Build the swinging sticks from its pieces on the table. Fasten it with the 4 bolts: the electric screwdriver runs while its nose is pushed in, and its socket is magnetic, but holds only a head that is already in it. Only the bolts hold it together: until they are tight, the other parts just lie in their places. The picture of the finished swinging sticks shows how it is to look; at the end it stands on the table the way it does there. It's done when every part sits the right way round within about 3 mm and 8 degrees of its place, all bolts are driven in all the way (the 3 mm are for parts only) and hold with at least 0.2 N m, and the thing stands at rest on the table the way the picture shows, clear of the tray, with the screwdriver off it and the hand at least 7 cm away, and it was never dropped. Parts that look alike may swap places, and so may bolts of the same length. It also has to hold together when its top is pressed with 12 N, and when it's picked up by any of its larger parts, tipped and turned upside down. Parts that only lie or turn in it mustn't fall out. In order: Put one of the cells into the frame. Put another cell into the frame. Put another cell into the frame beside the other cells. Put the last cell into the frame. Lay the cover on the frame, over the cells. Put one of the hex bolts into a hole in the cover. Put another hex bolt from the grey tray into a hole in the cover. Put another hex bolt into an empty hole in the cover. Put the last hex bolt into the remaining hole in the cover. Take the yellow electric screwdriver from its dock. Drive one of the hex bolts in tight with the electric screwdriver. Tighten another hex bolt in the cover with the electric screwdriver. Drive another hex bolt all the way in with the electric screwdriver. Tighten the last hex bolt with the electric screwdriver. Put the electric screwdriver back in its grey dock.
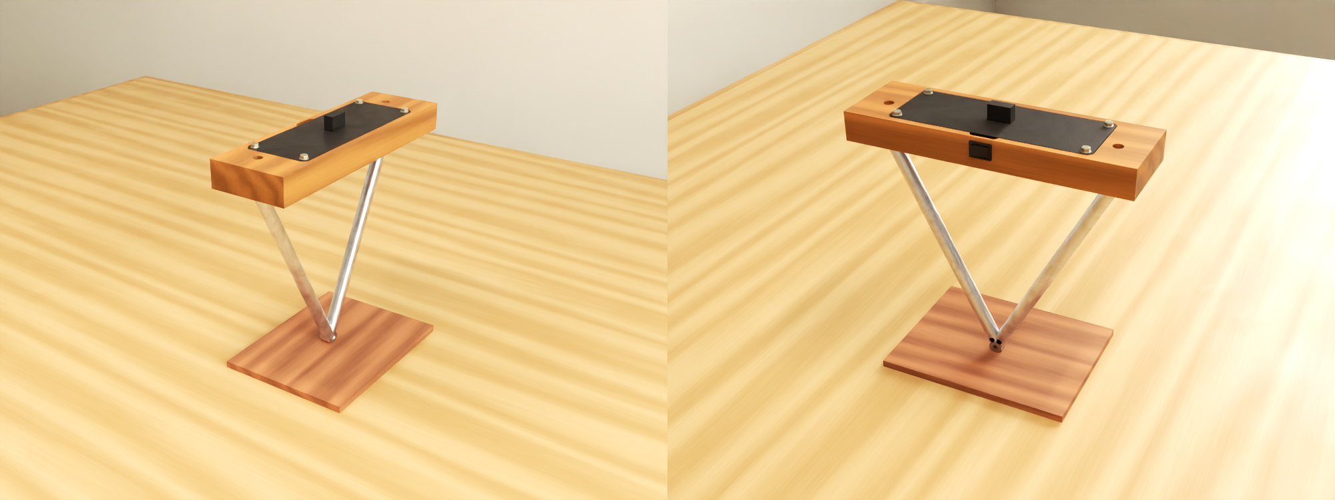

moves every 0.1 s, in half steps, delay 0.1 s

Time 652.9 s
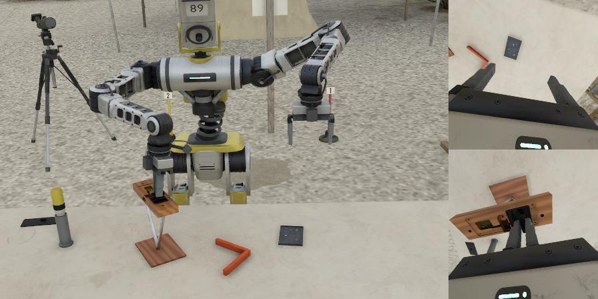C522 R439675596489599494547500412010e394614650 L558650625500600500600500494110e587579689

R501518502
R501518502500498500500
R501514502502498499500
R505508503
R505504503503500495500
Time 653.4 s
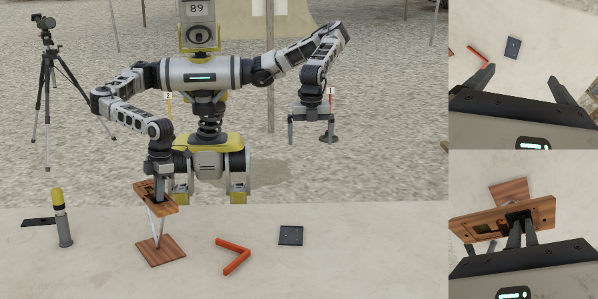C522 R440679597490599495547500412010e395616650 L558650625500600500600500494110e587579689

R504502502503500492500
R501502502505502488500
R501500502505500488500
R501500502505500490500
R500500500503500495500
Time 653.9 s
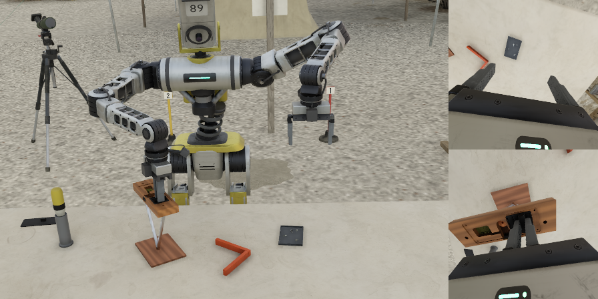C522 R440679597498600498547499412010e393617651 L558650625500600500600500494110e587579689

R500502500503500497500
hold
R503500500
hold
hold
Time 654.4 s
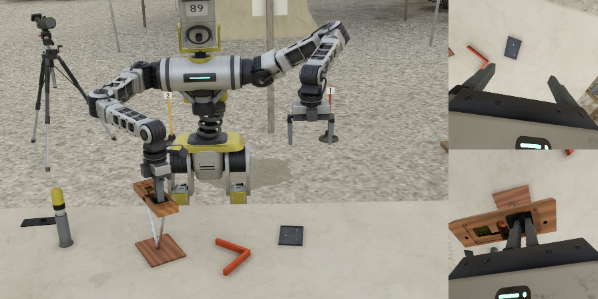C522 R441679597500600500547500412010e393618651 L558650625500600500600500494110e587579689

hold
hold
R500500500500500500507
hold
hold
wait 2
